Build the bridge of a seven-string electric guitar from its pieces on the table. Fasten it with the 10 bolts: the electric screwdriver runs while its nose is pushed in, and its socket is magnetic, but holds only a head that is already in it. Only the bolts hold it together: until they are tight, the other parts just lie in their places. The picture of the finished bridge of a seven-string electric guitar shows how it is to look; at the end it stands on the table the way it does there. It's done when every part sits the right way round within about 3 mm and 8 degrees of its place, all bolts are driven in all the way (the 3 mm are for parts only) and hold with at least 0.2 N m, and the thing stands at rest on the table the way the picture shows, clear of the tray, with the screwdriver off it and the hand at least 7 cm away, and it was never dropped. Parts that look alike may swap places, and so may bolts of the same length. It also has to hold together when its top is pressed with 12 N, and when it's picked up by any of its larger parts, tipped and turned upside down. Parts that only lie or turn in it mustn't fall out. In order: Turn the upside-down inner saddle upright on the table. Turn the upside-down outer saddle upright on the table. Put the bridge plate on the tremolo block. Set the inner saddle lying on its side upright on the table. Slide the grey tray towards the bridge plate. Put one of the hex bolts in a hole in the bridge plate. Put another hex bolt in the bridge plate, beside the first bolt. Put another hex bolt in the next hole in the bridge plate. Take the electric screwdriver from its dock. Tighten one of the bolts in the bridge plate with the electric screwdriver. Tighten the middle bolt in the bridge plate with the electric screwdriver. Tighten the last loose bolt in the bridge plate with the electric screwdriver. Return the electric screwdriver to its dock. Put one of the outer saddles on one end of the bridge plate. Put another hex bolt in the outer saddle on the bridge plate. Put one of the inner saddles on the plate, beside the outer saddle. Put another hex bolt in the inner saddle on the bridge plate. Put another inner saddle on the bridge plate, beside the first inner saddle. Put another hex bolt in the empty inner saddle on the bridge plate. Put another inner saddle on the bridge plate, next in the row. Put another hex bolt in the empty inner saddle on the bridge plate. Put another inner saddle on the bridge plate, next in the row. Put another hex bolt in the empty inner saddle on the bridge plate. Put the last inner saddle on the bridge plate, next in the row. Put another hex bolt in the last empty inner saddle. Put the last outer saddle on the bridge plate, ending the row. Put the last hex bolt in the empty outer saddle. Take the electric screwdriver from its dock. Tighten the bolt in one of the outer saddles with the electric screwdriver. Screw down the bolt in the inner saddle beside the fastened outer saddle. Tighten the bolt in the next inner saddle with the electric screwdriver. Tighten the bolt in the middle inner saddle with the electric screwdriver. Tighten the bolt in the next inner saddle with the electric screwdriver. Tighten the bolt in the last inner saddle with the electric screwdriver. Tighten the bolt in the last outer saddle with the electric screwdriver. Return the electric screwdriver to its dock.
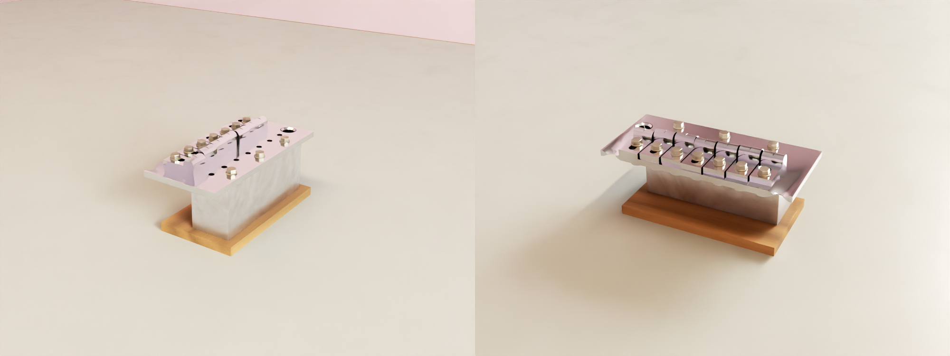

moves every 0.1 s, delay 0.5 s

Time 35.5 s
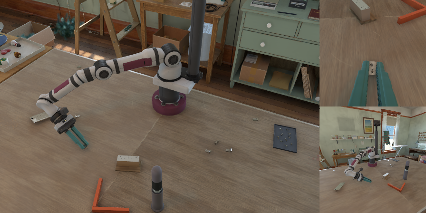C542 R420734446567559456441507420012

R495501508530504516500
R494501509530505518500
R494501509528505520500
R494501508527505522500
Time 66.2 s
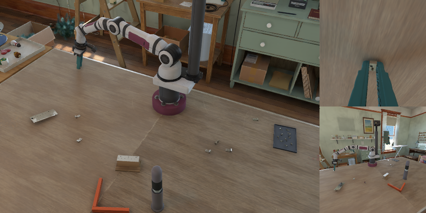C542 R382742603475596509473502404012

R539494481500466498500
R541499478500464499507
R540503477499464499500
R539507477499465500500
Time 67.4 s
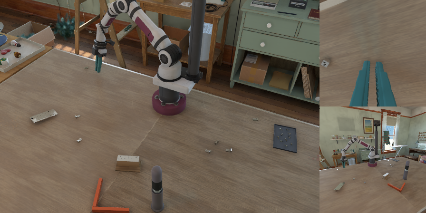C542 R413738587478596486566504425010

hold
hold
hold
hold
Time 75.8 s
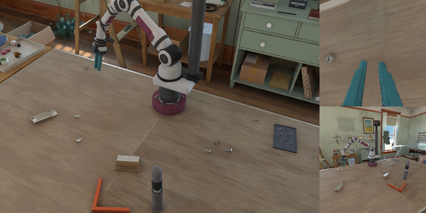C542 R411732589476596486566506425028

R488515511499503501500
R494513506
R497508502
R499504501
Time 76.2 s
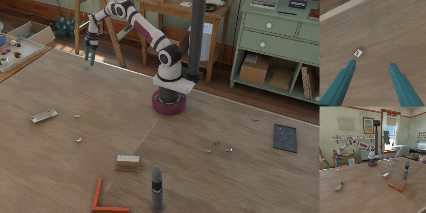C542 R399729598474595485558503419060

hold
hold
hold
hold
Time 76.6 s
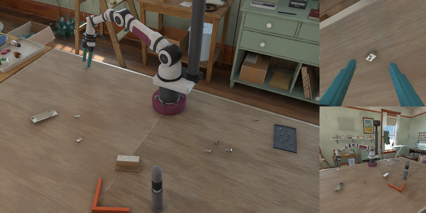C542 R394734603473595484554501416060

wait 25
R500499500500501499500
R499498500500503497500
R500498500500507494470
R501498500501512490500
R501499500503516488500
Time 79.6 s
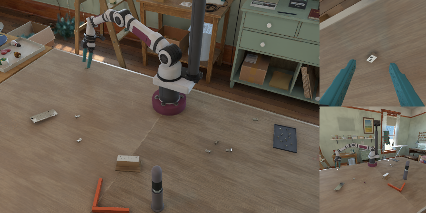C542 R393735603472595485554502416060

R500501500505519487500
R500501501506519488500
R500502500505516490500
R500502500504512493500
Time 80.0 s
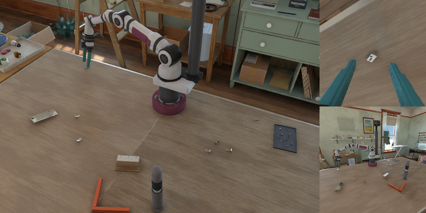C542 R393734603478597487547499412060

R500502500503508496500
R500502500502504498500
hold
hold
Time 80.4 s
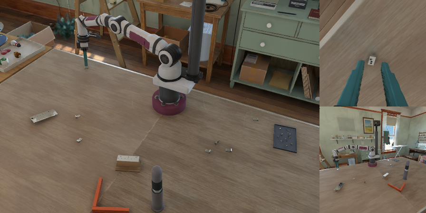C542 R394734602491600496525498403030

hold
hold
hold
hold
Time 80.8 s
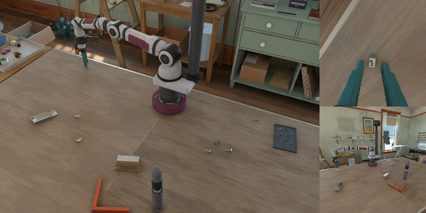C542 R394735602499600502511502401030

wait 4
R500502500
R500504500
R500508501
R501511501501500500500
R501513500
R500511500
R500509500
R500506500
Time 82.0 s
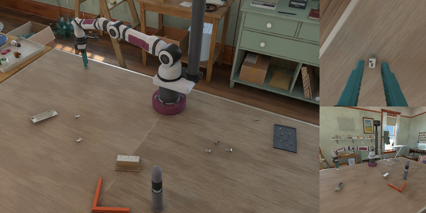C542 R394735602499600502512502401030

hold
R500502500500500500480
hold
hold
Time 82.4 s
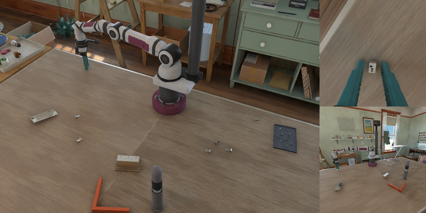C542 R394740602499600502512502401030

hold
R499502501
hold
hold
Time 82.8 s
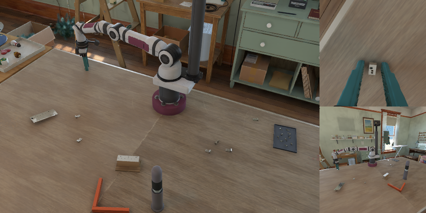C542 R394741602499600502512502401029

hold
hold
hold
R499501501
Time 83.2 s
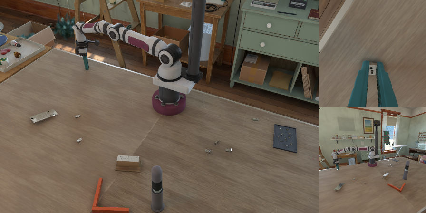C542 R394741602499600502512502401012

R499497501
R500491500
R507483496500495499500
R515479491499488498500
R524484483499479498500
R533492475500471499500
R536500472500469500500
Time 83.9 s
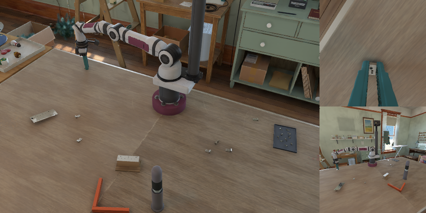C542 R394741602499600502512502401012

R534506474500472501500
R526513480500479501500
R518517487499486500500
R510515493499493499500
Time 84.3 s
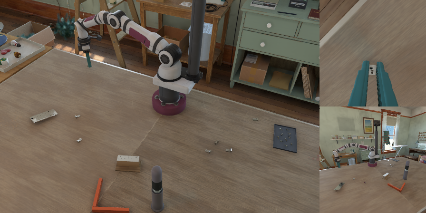C542 R401734597500600502534502406012

R503509498
R501505499
R501504500
hold
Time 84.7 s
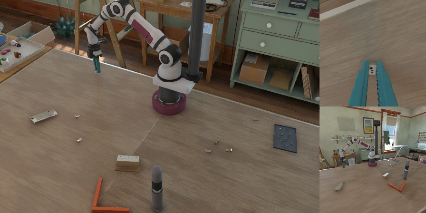C542 R413738588497600503565504424012

hold
hold
hold
hold
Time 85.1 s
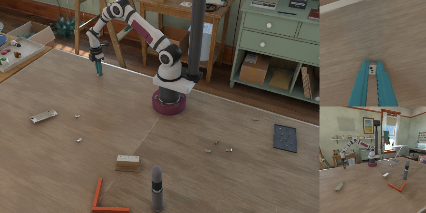C542 R415741587497600502568503427012

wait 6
R500502500500500500509
hold
hold
hold
R501501499
R501495500
R501487500500501499500
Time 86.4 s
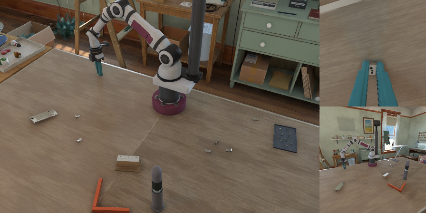C542 R415741587498600502568503427012

R500479499501506499500
R499475499502513498508
R499481499503523496500
R499490499504531494500
R499495499506535494500
